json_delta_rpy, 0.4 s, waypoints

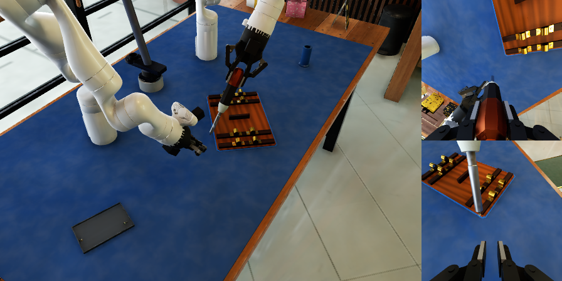R 432 -273 871, 16 62 -77, 96 -29 -3, 16. L 458 -107 1030, -14 -52 -84, 87 35 -36, 30. Camera 875 -878 1617, -40 60 -70, 83 55 0

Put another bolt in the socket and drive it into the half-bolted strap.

{"right": {"position": {"x": -8.5, "y": -41.6, "z": 10.0}, "rotation": {"roll": -2.7, "pitch": 10.6, "yaw": -16.3}, "grip": 0.13}, "left": {"position": {"x": -44.0, "y": 66.8, "z": 10.0}, "rotation": {"roll": 8.5, "pitch": -12.9, "yaw": -25.9}, "grip": 0.00}}
